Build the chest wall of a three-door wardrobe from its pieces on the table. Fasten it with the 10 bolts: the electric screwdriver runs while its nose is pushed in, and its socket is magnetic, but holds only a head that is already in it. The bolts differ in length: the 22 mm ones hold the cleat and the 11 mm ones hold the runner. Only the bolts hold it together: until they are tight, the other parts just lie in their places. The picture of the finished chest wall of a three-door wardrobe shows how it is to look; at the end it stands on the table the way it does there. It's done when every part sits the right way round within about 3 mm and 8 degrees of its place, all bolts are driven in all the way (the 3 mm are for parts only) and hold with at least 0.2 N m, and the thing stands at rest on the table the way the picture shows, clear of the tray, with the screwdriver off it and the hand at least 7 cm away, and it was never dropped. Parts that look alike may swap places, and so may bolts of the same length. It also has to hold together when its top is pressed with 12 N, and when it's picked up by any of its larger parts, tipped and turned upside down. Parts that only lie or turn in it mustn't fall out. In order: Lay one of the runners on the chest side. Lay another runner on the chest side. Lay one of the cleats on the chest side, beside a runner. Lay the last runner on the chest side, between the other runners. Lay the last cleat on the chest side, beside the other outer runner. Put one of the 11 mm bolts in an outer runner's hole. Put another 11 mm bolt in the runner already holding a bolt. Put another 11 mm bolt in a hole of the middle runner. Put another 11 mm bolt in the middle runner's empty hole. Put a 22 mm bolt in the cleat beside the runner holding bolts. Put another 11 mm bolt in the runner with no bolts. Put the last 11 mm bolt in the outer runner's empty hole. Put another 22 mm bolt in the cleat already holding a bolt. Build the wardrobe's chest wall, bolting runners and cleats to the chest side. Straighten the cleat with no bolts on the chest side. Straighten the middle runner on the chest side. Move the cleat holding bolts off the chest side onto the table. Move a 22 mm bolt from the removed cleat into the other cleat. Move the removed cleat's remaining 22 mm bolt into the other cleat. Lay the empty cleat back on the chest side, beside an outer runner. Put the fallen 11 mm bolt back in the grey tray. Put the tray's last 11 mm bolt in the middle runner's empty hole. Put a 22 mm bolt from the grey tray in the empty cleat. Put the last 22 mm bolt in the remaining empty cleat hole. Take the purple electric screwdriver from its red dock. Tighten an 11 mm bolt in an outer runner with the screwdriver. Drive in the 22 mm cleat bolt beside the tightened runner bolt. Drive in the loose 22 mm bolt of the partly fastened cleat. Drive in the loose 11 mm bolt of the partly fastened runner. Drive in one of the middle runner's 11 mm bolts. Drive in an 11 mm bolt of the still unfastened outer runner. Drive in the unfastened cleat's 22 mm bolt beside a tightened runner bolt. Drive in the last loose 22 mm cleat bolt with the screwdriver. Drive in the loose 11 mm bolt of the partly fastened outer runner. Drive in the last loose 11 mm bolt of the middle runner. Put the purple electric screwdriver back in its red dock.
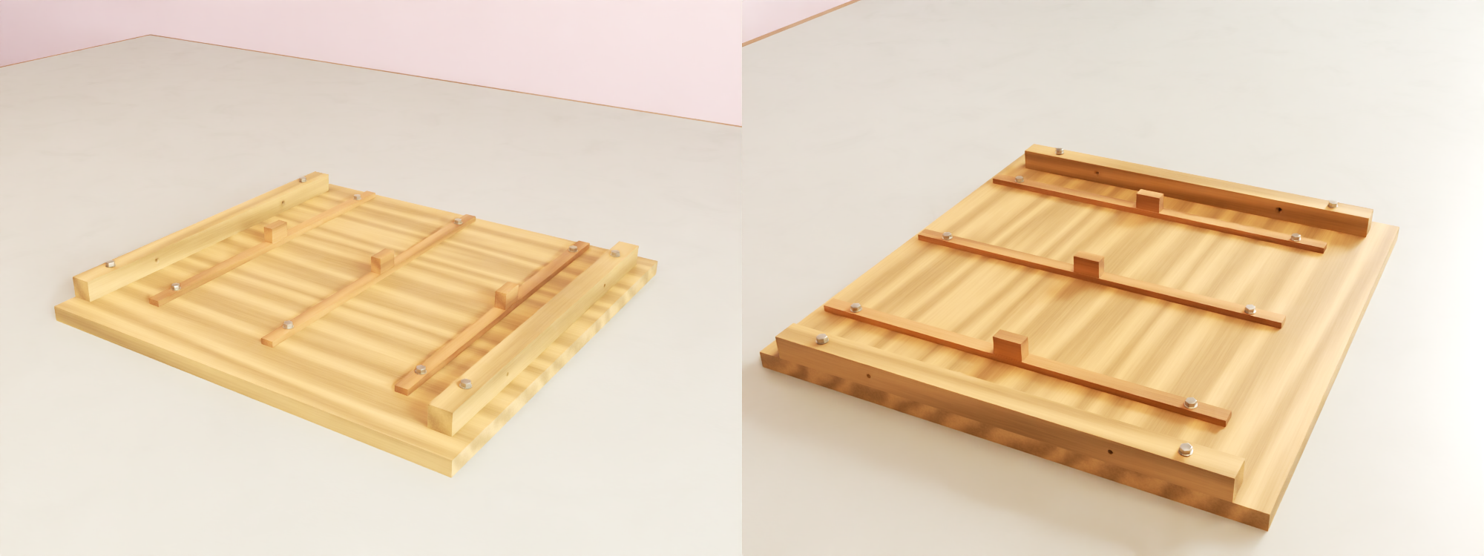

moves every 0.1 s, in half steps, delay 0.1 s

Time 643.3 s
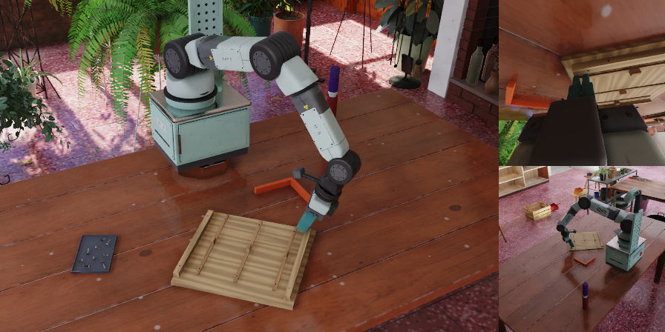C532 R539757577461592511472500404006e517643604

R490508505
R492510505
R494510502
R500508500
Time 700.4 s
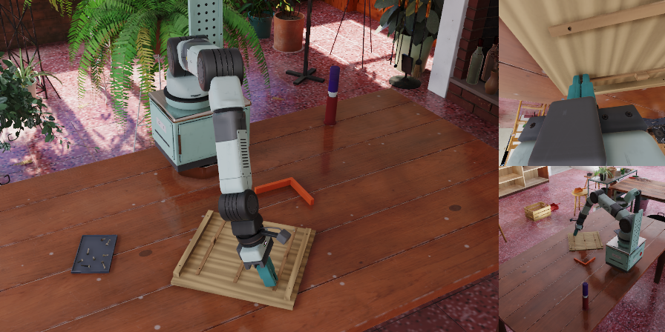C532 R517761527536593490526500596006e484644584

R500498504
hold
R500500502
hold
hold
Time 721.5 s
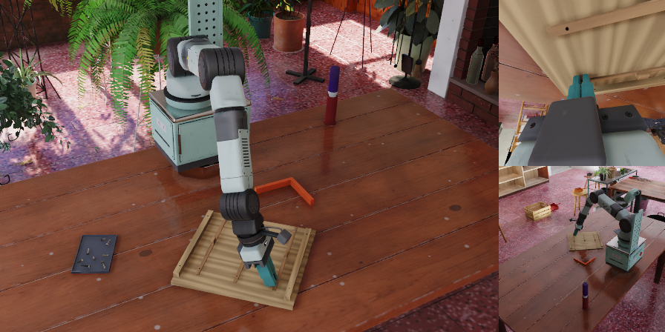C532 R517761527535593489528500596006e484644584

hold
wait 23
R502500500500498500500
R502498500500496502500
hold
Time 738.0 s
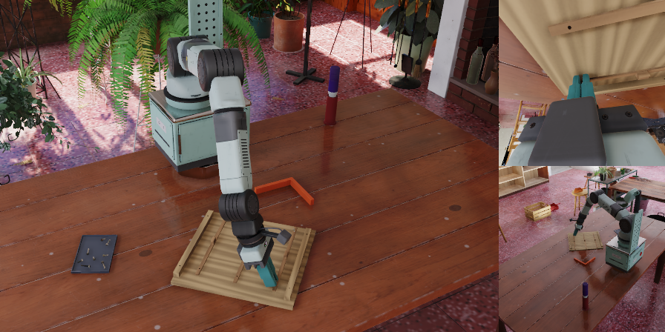C532 R517761526536593490527500596006e484644584

hold
hold
hold
hold
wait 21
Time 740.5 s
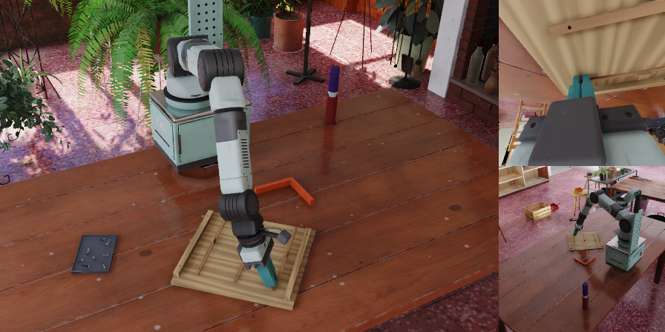C532 R517761526536593490527500596006e484644584

R500500500
R500498502
R500498504
R500498506
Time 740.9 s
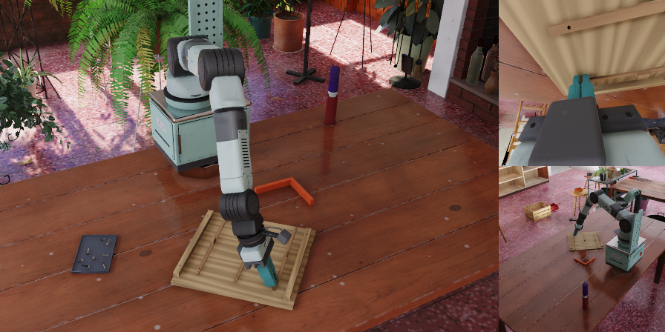C532 R517760527535593490527500596006e484644584

hold
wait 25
R500502500
R500504500
R500504500
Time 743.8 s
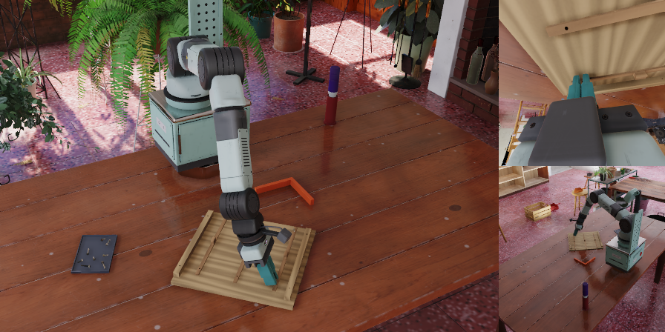C532 R517760527535593490527500596006e484643584

R500504500
hold
hold
hold
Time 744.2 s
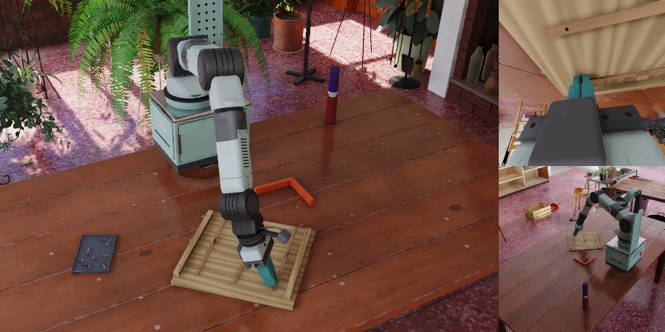C532 R517761527536593490527500596006e484644584

hold
hold
hold
hold
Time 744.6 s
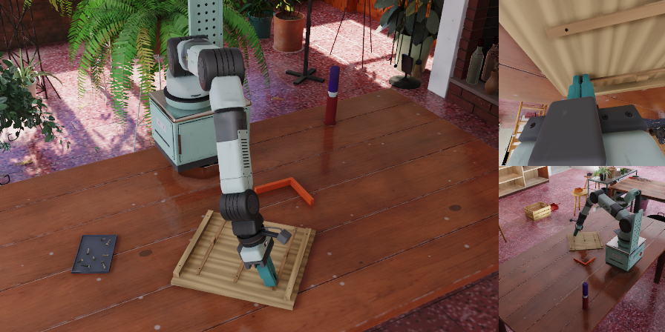C532 R517761527535593490527500596006e484644584

hold
hold
hold
hold
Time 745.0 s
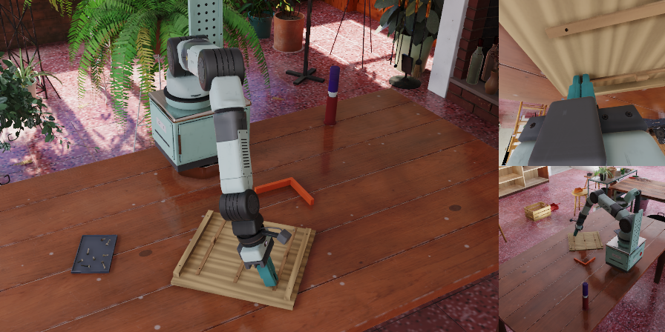C532 R517761527535593490527500596006e484644584

hold
R500502500
hold
hold
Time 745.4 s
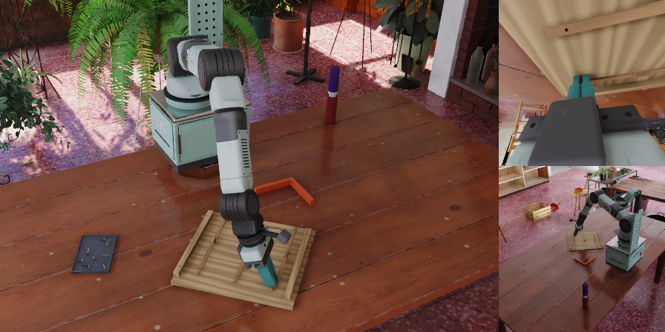C532 R517761527535593490527500596006e484644584

R500504500
hold
hold
hold
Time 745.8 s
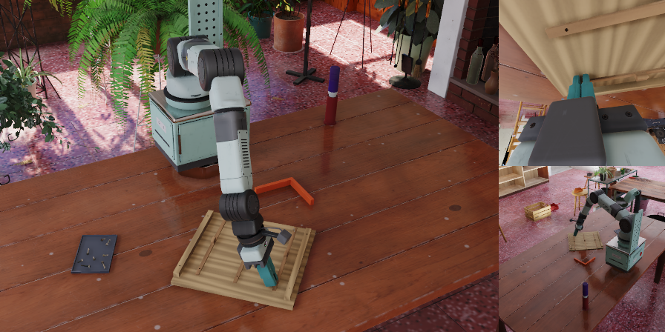C532 R517761527535593490527500596006e484644584

hold
hold
hold
hold
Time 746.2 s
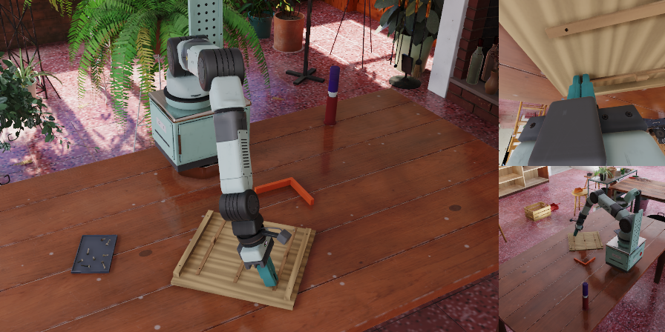C532 R517761527535593490527500596006e484644584

hold
hold
hold
hold
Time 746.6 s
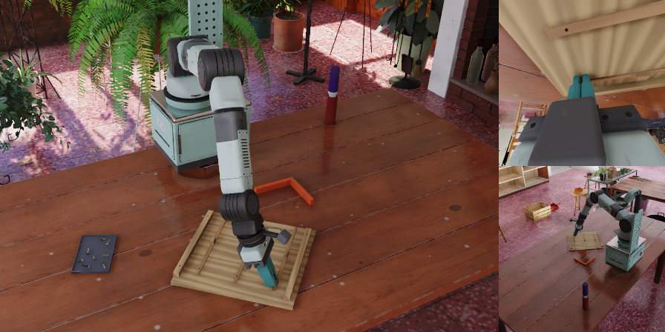C532 R517761527535593490527500596006e484644584

hold
hold
hold
hold
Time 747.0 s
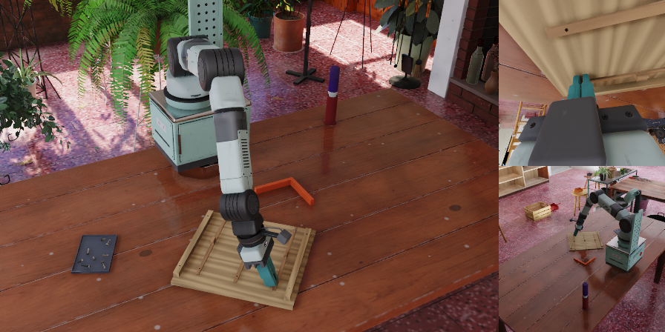C532 R517761527535593490527500596006e484644584

hold
hold
hold
hold
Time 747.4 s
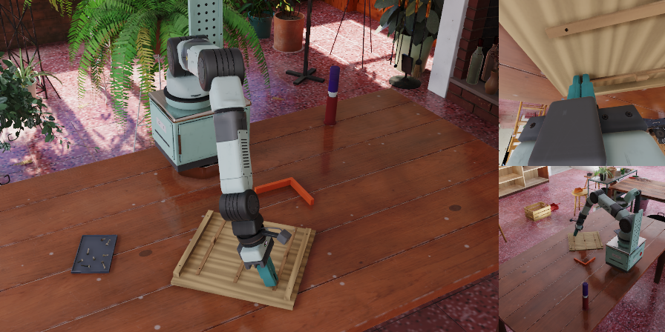C532 R517761527535593490527500596006e484644584

hold
hold
hold
hold
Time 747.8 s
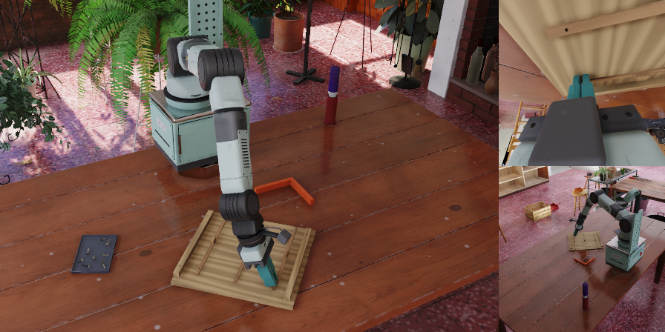C532 R517761527535593490527500596006e484644584

hold
hold
hold
hold
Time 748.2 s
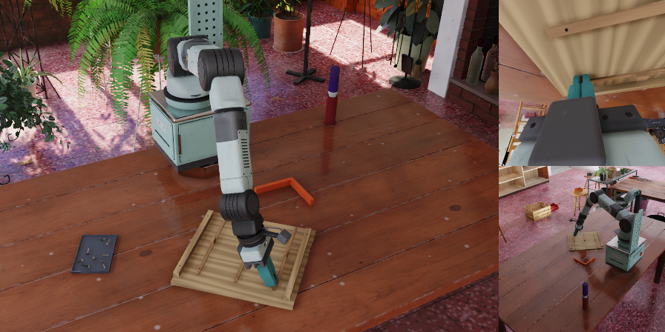C532 R517761527535593490527500596006e484644584

hold
hold
hold
hold
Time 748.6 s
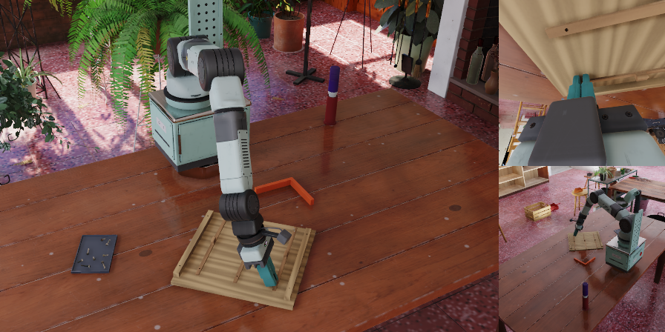C532 R517761527535593490527500596006e484644584

hold
hold
hold
hold
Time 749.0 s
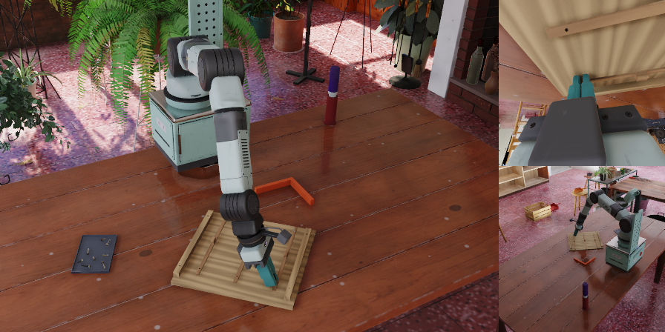C532 R517761527535593490527500596006e484644584

hold
hold
hold
hold
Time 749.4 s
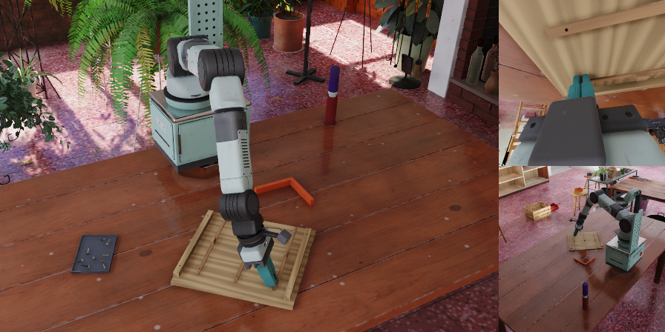C532 R517761527535593490527500596006e484644584

hold
hold
R500502500
R500502500500500500514
R500502500500500500508
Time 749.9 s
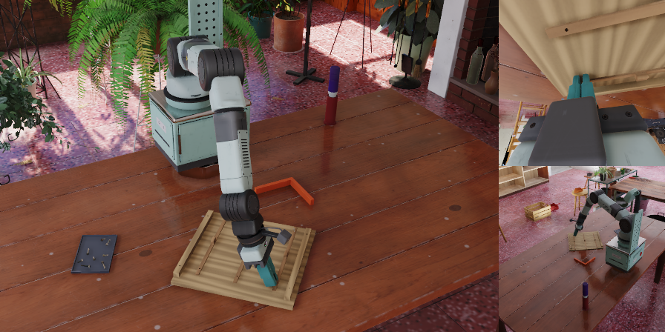C532 R517761527535593490527500596006e484644584

hold
hold
R500500502
R500492500
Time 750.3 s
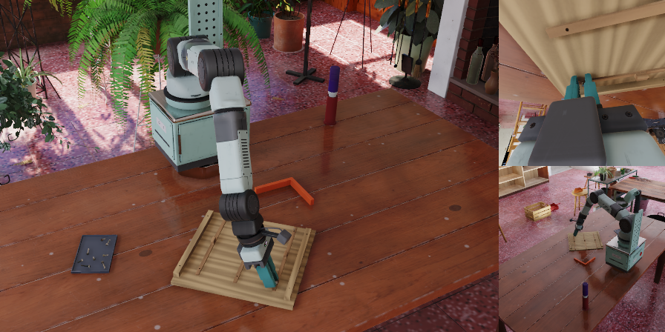C532 R517761527535593490527500596014e484644584

R498478498
R476464500500496504500
R450456505503490510500
R421460512503484516500
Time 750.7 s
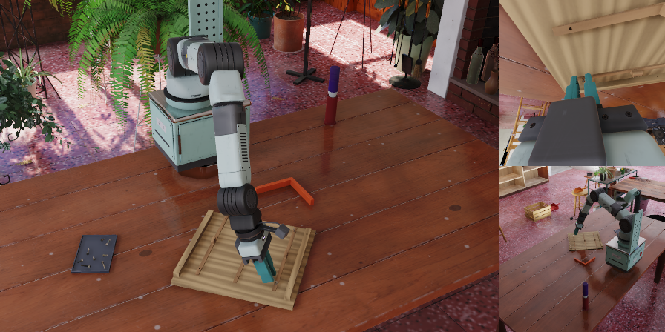C532 R514756528534594491525500597014e484641585

R403470517505480520503
R389476518506478522500
R385480516504478522500
R385482516502478522495
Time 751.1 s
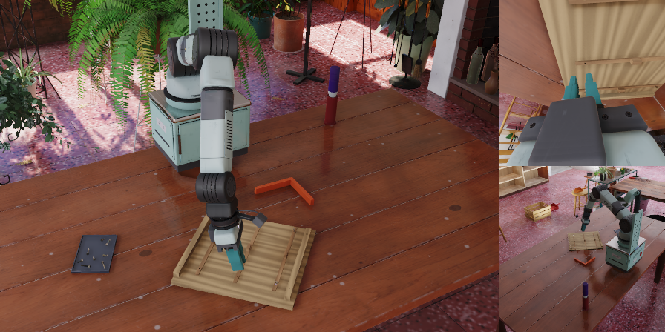C532 R494750531521598497511500599017e481633587

R387486518502478524500
R389488520502478524500
R385492518500478524500
R385498518498478522500
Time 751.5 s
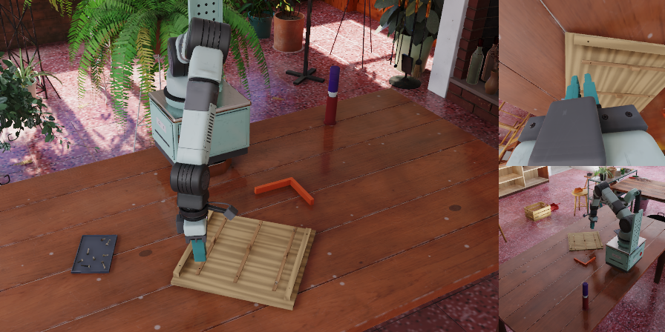C532 R470747535505600500495500600012e476628588

R387502518498478522500
R389506518498478524500
R387506516496478524503
R389510518496478522500
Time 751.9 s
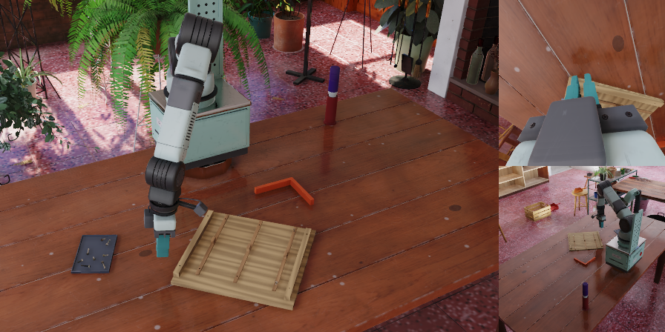C532 R446747538489599498479500598012e472626588

R389512518496478522496
R393514518494478523500
R391514520491478521500
R389514518491478521500
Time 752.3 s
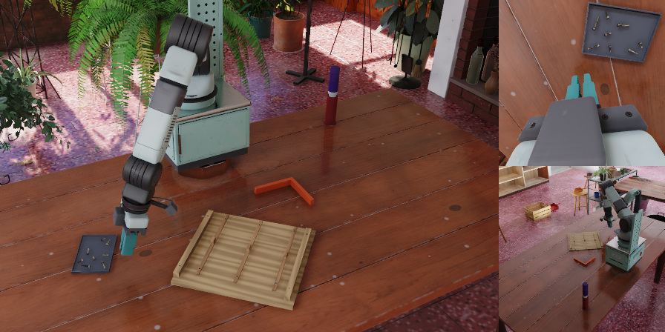C532 R423750542474596490463500593010e466627587

R389514516491478521500
R391514514489480519500
R407512513489482517500
R431508511493486513500
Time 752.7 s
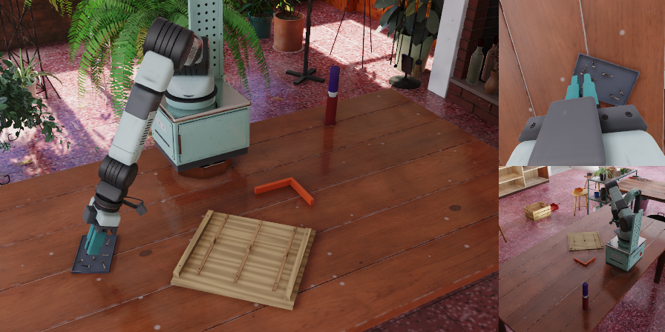C532 R400753545464591479450500587010e454629586

R455506511497490508500
R476502506
R492500503498500502500
hold
